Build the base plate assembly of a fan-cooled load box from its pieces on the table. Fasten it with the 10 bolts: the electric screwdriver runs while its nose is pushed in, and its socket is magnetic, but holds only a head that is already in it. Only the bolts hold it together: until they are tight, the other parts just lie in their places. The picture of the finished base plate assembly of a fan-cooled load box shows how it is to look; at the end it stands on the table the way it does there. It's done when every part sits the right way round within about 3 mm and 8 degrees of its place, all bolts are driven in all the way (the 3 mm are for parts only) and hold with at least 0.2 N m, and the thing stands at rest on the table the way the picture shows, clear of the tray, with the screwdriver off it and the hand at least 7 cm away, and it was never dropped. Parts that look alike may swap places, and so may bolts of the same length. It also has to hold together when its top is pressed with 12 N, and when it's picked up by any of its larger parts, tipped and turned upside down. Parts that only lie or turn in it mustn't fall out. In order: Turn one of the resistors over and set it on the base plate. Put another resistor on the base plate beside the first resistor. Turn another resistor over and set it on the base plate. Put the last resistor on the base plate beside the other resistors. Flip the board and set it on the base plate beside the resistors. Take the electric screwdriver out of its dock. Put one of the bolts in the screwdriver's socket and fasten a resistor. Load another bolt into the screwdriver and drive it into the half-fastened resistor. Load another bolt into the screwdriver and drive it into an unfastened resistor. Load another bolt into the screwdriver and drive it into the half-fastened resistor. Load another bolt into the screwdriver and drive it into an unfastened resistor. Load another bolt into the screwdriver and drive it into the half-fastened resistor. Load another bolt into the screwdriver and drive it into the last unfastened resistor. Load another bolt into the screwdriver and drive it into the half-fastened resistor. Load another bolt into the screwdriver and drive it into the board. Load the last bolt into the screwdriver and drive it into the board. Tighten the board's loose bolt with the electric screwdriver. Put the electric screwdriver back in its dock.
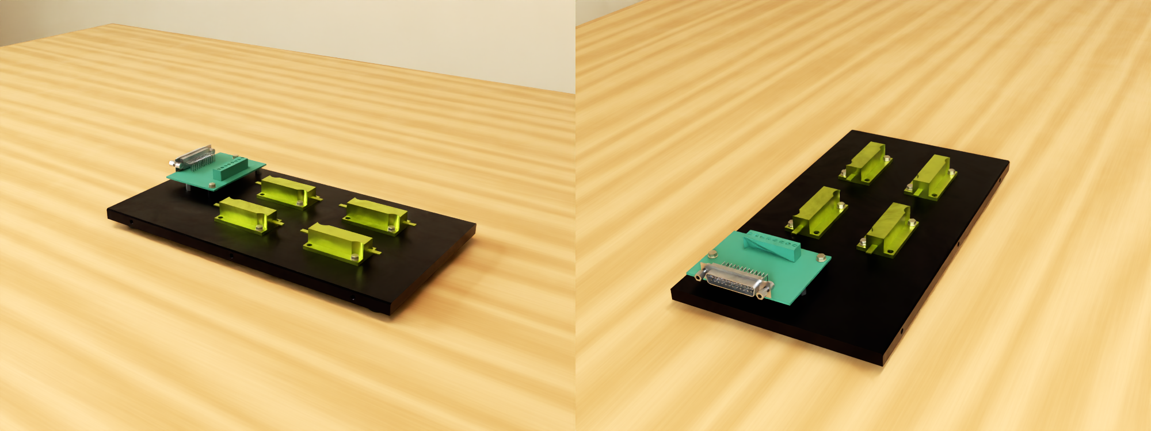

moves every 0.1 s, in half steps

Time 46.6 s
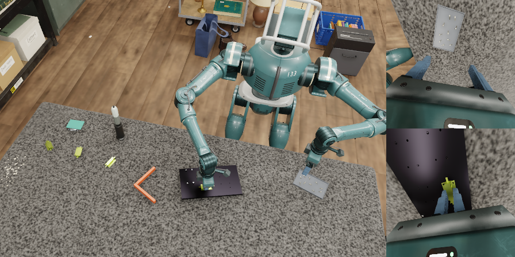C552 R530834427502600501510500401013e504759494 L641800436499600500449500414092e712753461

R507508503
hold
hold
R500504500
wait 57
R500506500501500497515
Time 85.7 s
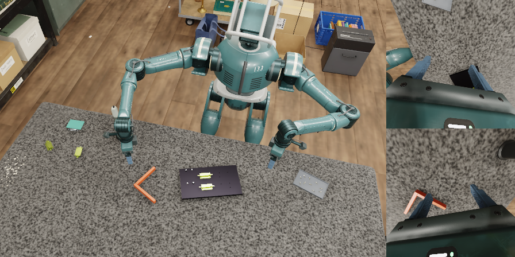C552 R439819462501600500490500599092e447753535 L605800444499600500449500414092e676754469

R470500505499530503500
R488500500500512500500
hold
hold
hold
hold
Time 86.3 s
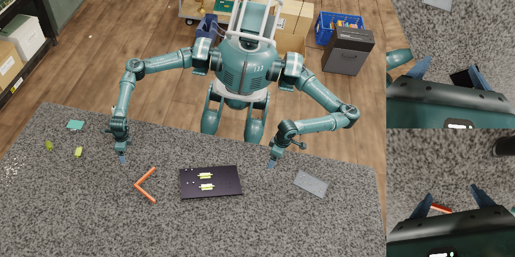C552 R436819462500600500504500600092e447753535 L605800444499600500449500414092e676754469

B500497500
B500493500
B500488500
B500484500
B500479500
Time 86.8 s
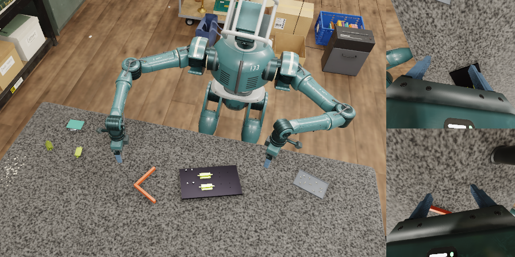C552 R430819464500600500503500600092e442753536 L600800446499600500449500414092e671754470

B500475500
B500472500
B500469501
B500466501
B500464500
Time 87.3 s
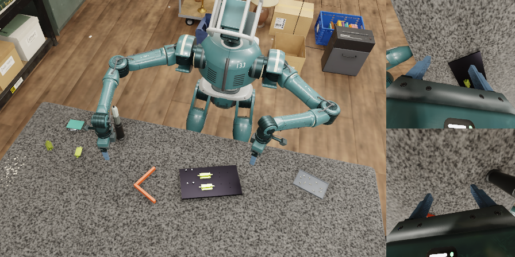C552 R414819467500600500503500600092e427753540 L584800450499600500449500414092e656754474

B500463500
B500463500
B500463501
B500463500
B500463500
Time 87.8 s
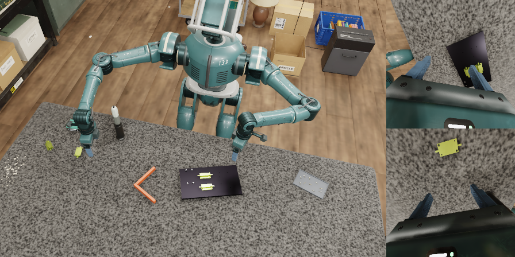C552 R395819472500600500503500600092e407753544 L564800454499600500449500414092e637754479

B500465500
B500468501
B500471501
B500474500
B500477500
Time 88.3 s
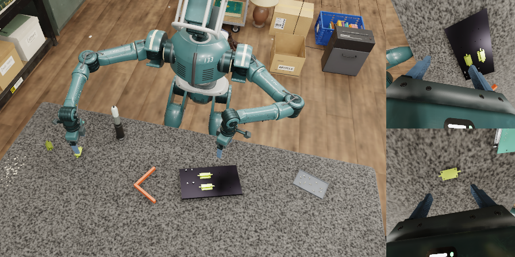C552 R380819475500600500503500600092e391753548 L550800458499600500449500414092e620754483

B500481500
B500486500
B500491500
B501495500
hold
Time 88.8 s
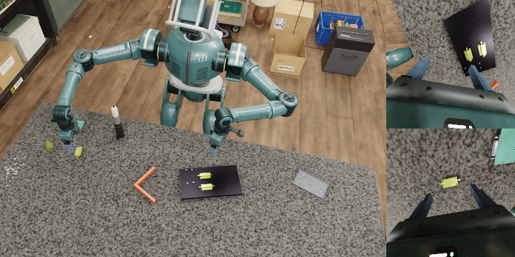C552 R374819476500600500503500600092e384753550 L543800459499600500449500414092e613754484

hold
hold
hold
hold
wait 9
R500504500
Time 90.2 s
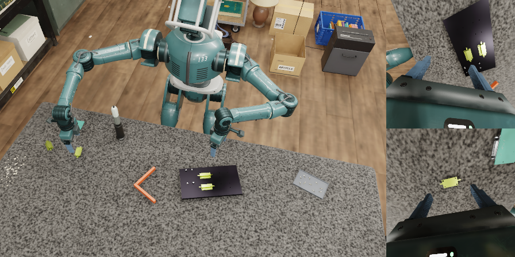C552 R373819476500600500503500600092e384753549 L543800459499600500449500414092e613754484

R500522500
R502540499
R503550501
R504546499
R503526501
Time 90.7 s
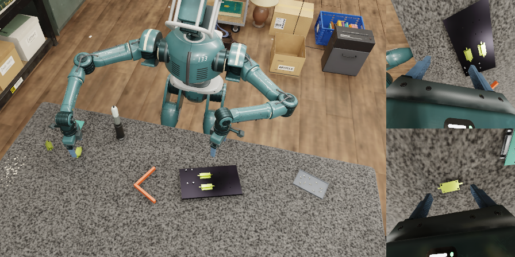C552 R374829476500600500503500600092e385757548 L543800459499600500449500414092e613754484

hold
hold
hold
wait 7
R500502500
R499510498
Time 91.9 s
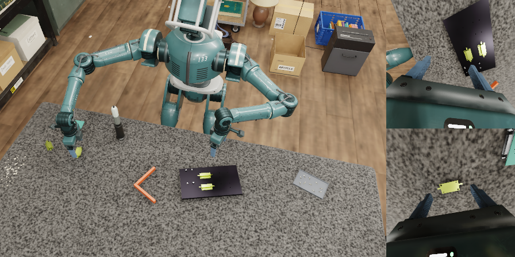C552 R374830476500600500503500600092e385757548 L543800459499600500449500414092e613754484

R499520498
R497532499
R496542498
R498538497
R501524497
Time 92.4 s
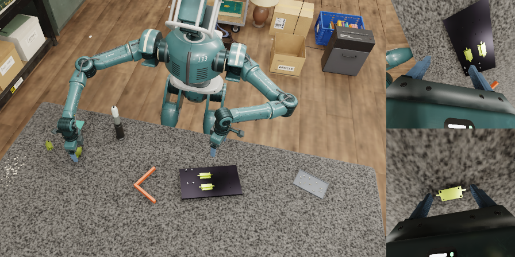C552 R374838476500600500503500600092e386760546 L543800459499600500449500414092e613754484

R500510500
hold
hold
R500500500501500502497
hold
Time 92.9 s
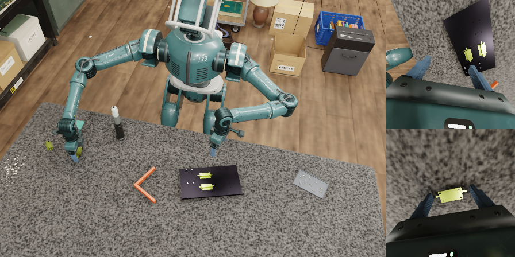C552 R374839476500600500503500600089e386761545 L543800459499600500449500414092e613754484

R502500499500500500497
hold
R500500500500500500497
hold
R500500500500500500497
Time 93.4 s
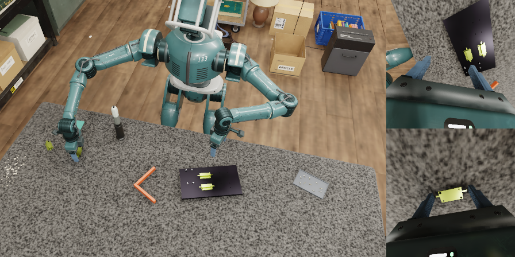C552 R374839476500600500503500600080e386761545 L543800459499600500449500414092e613754484

hold
R500500500500500500497
hold
R500500500500500500497
hold
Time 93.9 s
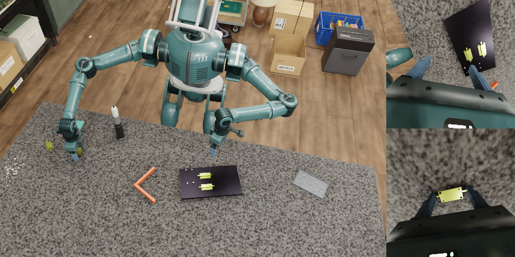C552 R374839476500600500503500600074e386761545 L543800459499600500449500414092e613754484

R500500500500500500497
hold
R500500500500500500497
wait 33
R500498500 L498498501501500502497
R500484500 L488488503502506511500
R500466500 L476474506505512526497
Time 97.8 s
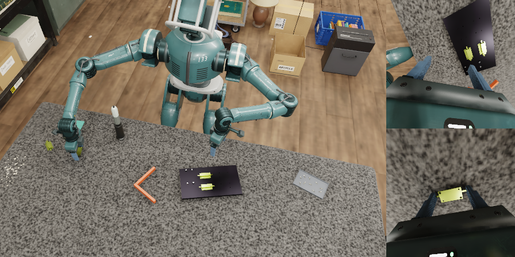C552 R374838476500600500503500600071e386760546 L542799459496600501448499415089e614754485

R504444499499498498500 L456454512506520546500
R512426500498494497500 L440434518506528563497
R532424498496482491500 L433420518504530572500
R553430496494470480500 L431414515501530574497
R575438494490458473500 L429414513497528576500
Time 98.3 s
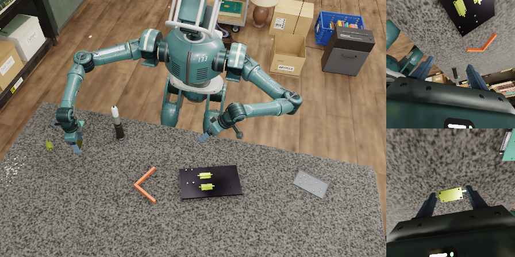C552 R380820475507600498490503599071e384755550 L527782463445583512437469429080e620757490

R589440494486450471500 L431412515494526578497
R596444497482448469500 L433410515491522580500
R597448498479448468500e495492515 L438408515488516580497
R593448499475450469500 L442410517487512578500
R592444497471452471500 L447416518486510574497
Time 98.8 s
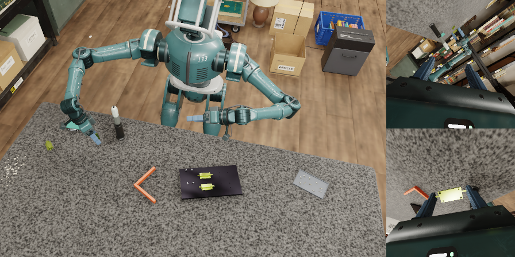C552 R402807474534594491453525585071e383753554 L511760467409535520460428443074e621768492

R593440499469452470500 L461436514488506558500
R594438498467454471500 L474458508493502540497
R594440498464456474500 L486480504497500521500
R595442495461458473500 L495494503500500507497
R595442495458460473500
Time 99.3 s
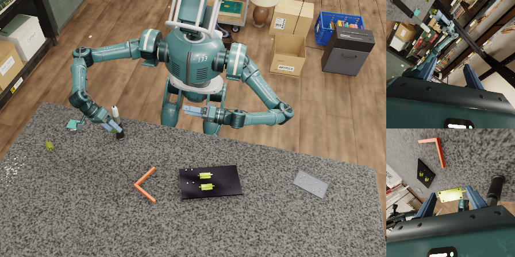C552 R430789474564575484435564541071e382754556 L503747469402499522489414450065e616777492

R595444495456462474500 L500500500500500500497
R592442497452466474500
R587440498450468475500e501506494 L500500500500500500497
R585440499449472476500
R586440496446474476500 L500500500500500500497
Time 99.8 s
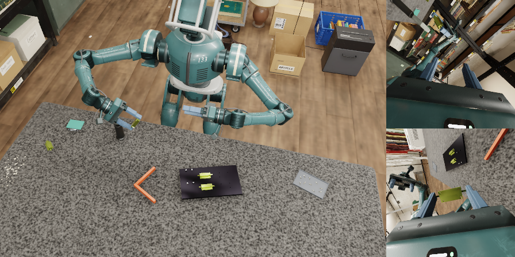C552 R454774473584550480447584487071e383757553 L503747469402499522489414450059e616778492

R589440497446476476500
R590440496444480477500 L500502500500500500497
R590438496442484478500
R587438498442488478500 L500500500500500500497
R584438497442490478500
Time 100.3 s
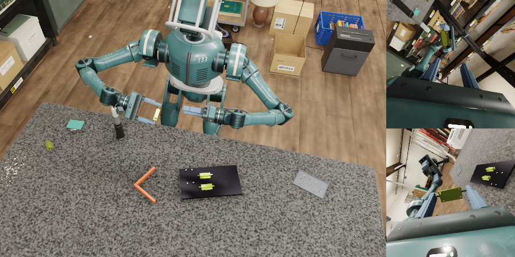C552 R476759472595523477468574441071e387764545 L503748469402499522489414450050e616778492

R578442494445494479500 L500500500500500500497
R560456497458496484500
R539474498472498490500 L500500500500500500497
R519488500487500494500
R507496500496500498500 L500500500500500500497
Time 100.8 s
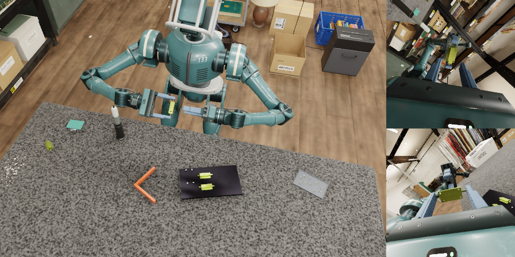C552 R492747471597500477480549415071e392771537 L503747469402499522489414450044e616778492

R500500500
L500500500500500500497
hold
hold
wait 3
L500500500500500500503
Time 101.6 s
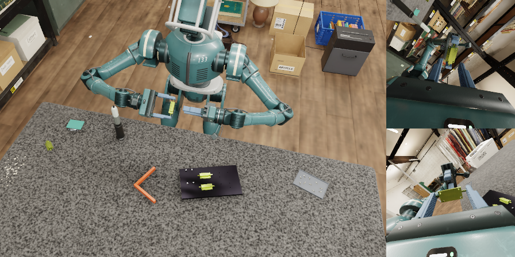C552 R492747471597500478480549415071e392771537 L503747469402499522489414450038e616778492

hold
L500500500500500500497
hold
hold
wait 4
L498500501
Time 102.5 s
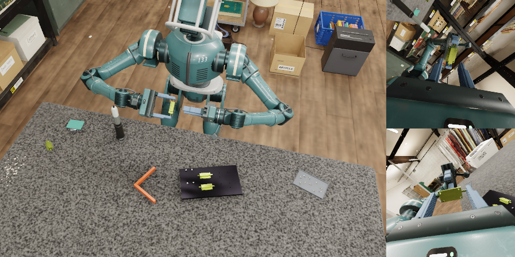C552 R492747471597500478480549415071e392771537 L503747469402499522489414450037e616778492

L491500501499502498500
L481500500
L469500501499502498500
L461500502499502498500
L459500503
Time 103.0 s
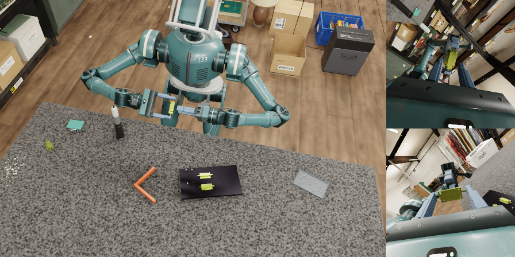C552 R492748471597500478480549415071e392771537 L496748470403501524487414451037e611778488

L463500505
L473502506
L483500504
hold
hold
